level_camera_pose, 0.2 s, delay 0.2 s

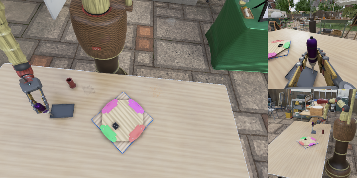R -469 813 261, 47 36 -81, -86 -1 -50, 34. Base. Camera 959, 7 89 45, 100 -8 0
R383703315547536419414499450034 B500500500

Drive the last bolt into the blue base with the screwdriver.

R384701317549534420416495446020
